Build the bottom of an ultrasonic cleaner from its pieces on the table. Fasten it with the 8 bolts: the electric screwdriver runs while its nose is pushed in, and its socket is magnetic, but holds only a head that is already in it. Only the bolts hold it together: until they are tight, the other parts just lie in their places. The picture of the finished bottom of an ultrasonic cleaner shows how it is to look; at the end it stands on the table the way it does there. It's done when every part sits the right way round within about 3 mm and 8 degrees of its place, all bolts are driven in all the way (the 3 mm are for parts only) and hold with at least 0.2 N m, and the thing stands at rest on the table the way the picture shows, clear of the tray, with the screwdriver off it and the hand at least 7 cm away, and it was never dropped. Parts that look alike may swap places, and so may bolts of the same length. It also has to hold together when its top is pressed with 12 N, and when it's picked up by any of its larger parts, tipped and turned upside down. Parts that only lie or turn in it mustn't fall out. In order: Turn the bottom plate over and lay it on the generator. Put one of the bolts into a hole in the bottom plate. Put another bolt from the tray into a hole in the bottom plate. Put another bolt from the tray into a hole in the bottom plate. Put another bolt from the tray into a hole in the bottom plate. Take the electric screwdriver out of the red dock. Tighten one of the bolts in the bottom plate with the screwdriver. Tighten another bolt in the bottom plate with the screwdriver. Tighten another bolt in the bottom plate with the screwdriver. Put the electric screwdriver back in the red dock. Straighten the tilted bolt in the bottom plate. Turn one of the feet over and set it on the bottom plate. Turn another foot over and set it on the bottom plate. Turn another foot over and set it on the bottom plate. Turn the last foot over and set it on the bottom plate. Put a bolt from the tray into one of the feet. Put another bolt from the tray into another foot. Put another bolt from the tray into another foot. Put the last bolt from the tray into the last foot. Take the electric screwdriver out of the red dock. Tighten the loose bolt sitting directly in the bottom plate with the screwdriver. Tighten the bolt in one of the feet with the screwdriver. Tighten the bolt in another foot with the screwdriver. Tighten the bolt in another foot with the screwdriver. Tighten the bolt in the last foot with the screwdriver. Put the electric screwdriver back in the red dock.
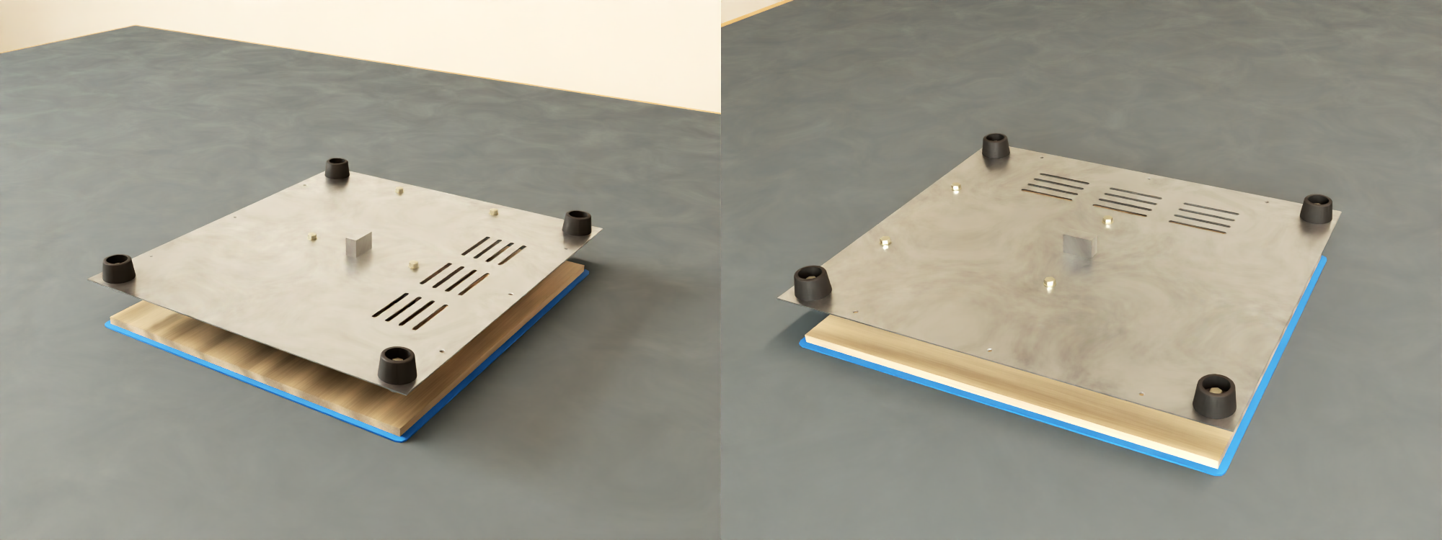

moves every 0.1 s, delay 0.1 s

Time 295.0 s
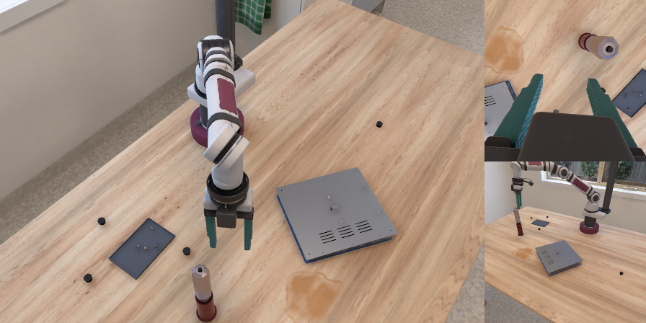C550 R491679351504599487400505506054

R472505479492498502500
R483507486495499501500
R492505492
R497502497499500501500
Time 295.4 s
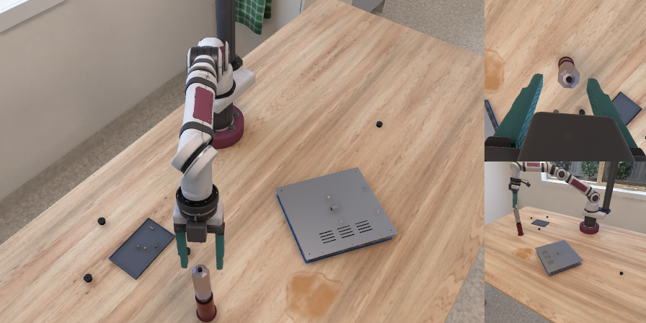C550 R479681342502597477400503503054

R499499499
hold
hold
hold
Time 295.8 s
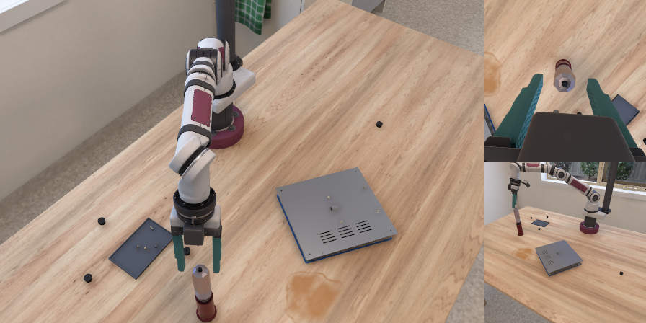C550 R478682341502597476400502503054

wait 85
R500506500
R500514500500499500500
R501523500
R501529500
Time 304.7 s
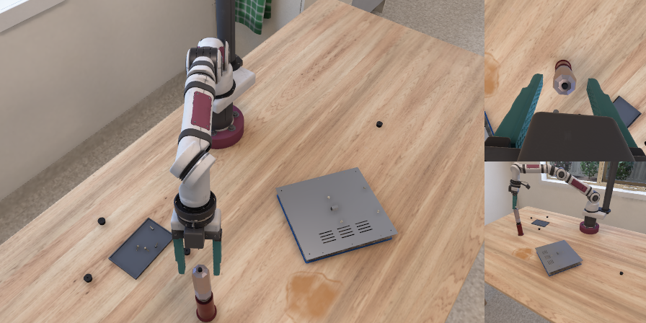C550 R478685341502597476400502502054

R501532500
R499532500
R499530500
R499530499
